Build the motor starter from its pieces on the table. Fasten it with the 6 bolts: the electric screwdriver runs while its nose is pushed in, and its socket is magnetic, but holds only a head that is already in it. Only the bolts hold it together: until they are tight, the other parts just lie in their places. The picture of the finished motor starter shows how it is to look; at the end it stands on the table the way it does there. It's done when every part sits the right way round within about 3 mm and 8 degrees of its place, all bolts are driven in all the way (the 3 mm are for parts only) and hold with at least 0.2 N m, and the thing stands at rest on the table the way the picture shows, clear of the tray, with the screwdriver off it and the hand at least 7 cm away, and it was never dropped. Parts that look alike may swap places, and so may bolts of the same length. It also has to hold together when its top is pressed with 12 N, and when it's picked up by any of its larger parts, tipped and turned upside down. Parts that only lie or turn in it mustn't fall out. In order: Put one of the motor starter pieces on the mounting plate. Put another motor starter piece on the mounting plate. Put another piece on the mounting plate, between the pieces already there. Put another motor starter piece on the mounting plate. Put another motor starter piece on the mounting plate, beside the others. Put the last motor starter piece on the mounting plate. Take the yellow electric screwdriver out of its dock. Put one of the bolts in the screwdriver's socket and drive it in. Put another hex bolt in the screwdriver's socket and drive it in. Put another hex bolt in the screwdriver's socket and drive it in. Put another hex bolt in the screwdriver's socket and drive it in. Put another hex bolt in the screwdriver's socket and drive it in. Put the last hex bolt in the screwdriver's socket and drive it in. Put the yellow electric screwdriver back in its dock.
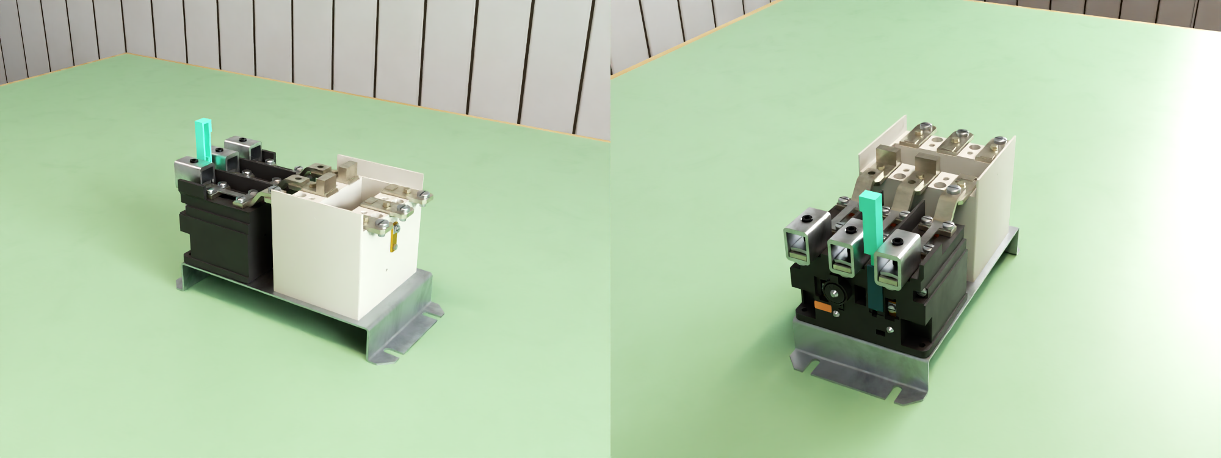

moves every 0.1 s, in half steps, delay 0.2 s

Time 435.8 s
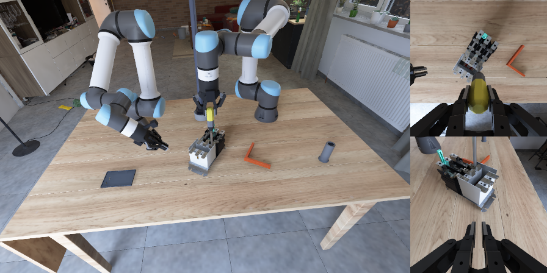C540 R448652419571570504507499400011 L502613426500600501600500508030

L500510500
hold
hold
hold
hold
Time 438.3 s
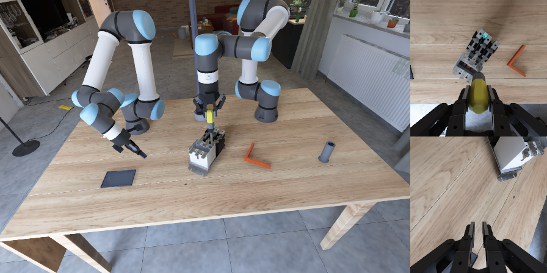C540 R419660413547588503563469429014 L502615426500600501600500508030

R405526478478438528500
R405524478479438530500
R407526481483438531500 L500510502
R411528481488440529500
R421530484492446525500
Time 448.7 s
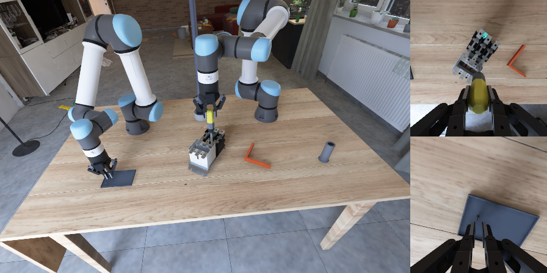C540 R377680401500600499594501535012 L502616426500600501600500508030

R500514500
R500508500
R500506500
R500504500
hold
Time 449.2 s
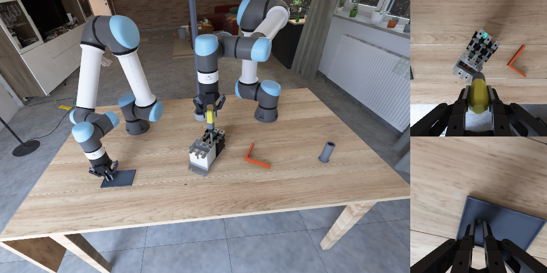C540 R376683402500600499594501534012 L502616426500600501600500508030

R500502500500500500488
hold
hold
hold
hold
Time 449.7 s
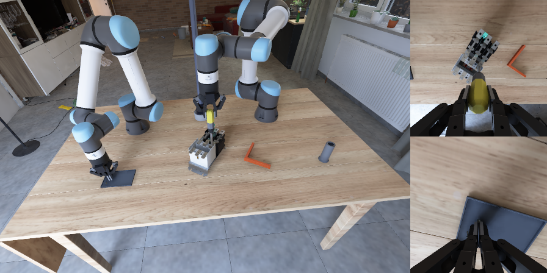C540 R376683402500600499594500534001 L502616426500600501600500508030

R500498500
R500494500
R500486500
R500480500
R500476500
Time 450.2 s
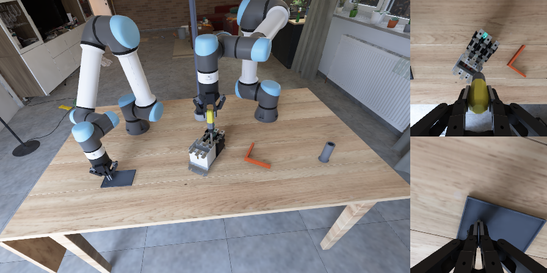C540 R376682402500600499594501534002 L502616426500600501600500508030

R500476500
R500480500
R500488500
R500494500
hold
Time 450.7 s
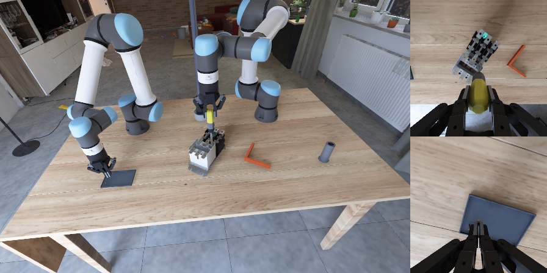C540 R376677402500600499594501534002 L502616426500600501600500508030

hold
R500500500
hold
hold
hold
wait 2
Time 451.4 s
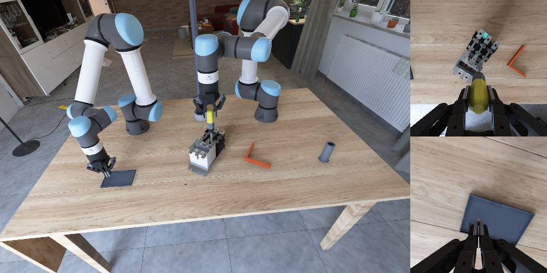C540 R376676402500600499594501534002 L502616426500600501600500508030

hold
hold
hold
hold
hold
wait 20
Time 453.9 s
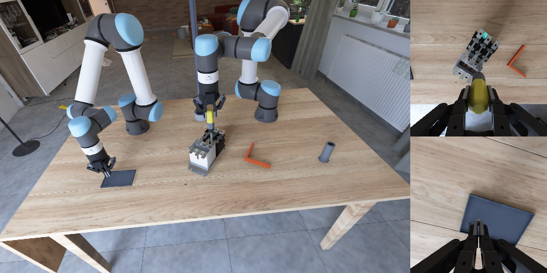C540 R376676402500600499594501534002 L502616426500600501600500508030

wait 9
R510496503500506496500 L500508502
R520492506501516492500 L500504500
R537482509503530488500 L500500500
R553476514505542482500 L500498500
R567470517508552477500 L500488502
R575468520510558473500 L500480502
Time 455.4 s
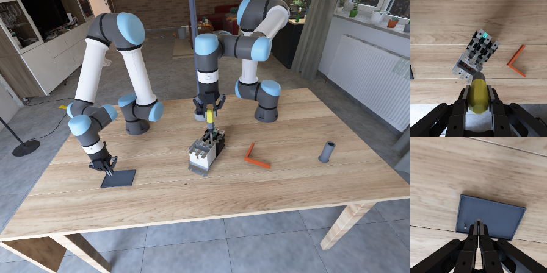C540 R381674403505600499597495522002 L502615426500600501600500508030

R579466520514560473500 L500466500
R579466518518560473500 L498460498500500504500
R577464518520560474500 L490462497499500510500
R577462520524560474500 L482468497499500516500
R577464520526558474500 L474478494498500524500
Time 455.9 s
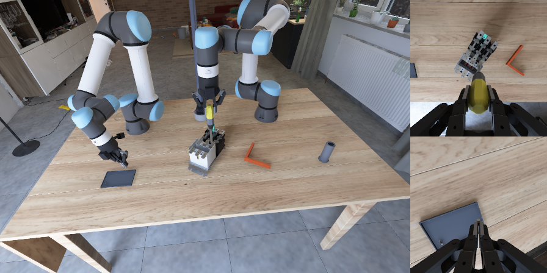C540 R400666408527596501592475469002 L502609426499600501600501508030

R577464518528556472500 L464486493497500534500
R579464518532554473500 L457496490496500544500
R577462518534552475500 L453504488496500548500
R577464518536552475500 L455506490496500544500
R577466518538550475500 L457508490497500540500
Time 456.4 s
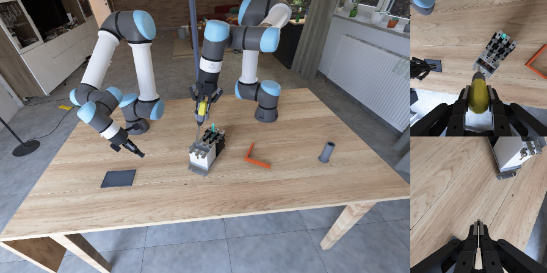C540 R421656413550587503555471422002 L493604424473596499596526508030

R571476516536542477500 L462512493495500532500
R565486515532534480500 L468518495498500522500
R553500512521522486500 L474520498499500514500
R542512507511512493500 L482518499
R526516504504506496500 L488514499
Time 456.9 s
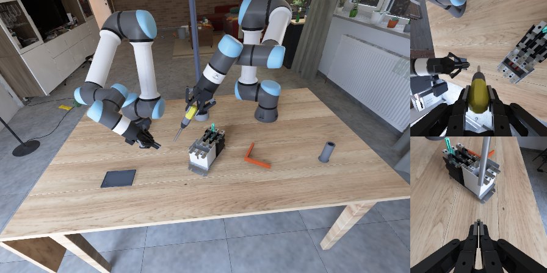C540 R441649418568574504513494401002 L482607422445583497583555507030

R516512503 L492510499
hold
R502504500
hold
R500500500
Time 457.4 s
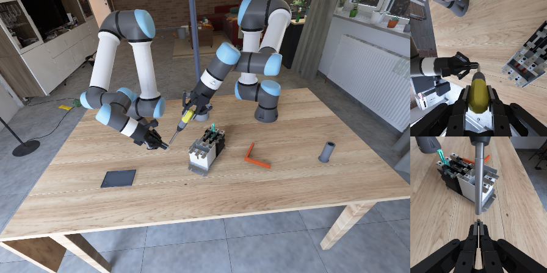C540 R448652419570571504508498400002 L479611422443582497582557506030

hold
hold
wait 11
L498500500
L494504500
L492508499
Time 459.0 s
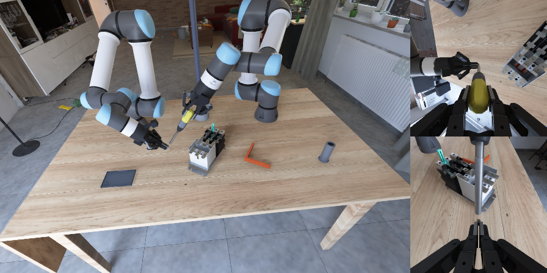C540 R448652419570571504508498400002 L479611421443582497582557507030

L492510497
L492508497
L494504500
hold
L500500500
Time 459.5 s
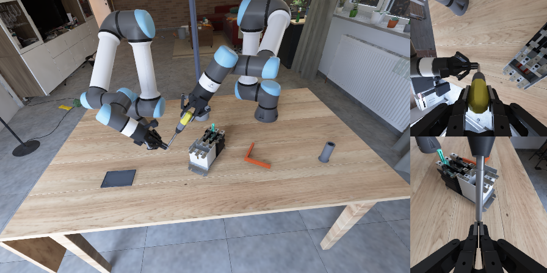C540 R448652419570571504508498400002 L477613421443582497582557507030

hold
L500500500
L500500502
hold
L498498502
R500498500
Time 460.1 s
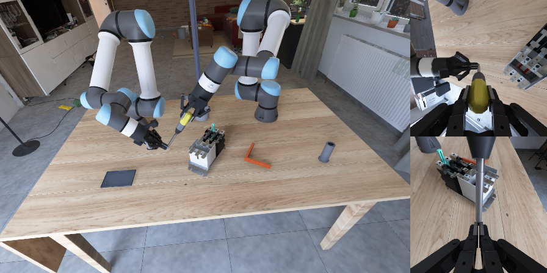C540 R448652419570571504508498400002 L477614421443582497582557507030

L498498500
hold
hold
L500502500
hold
hold
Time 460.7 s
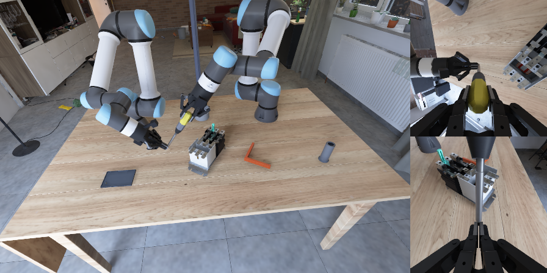C540 R448652419570571504508498400002 L477614421443582496582557507030

hold
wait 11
L498500500496508500500
L498500500486520499500
L500500500480528500500
L500500500478532500500
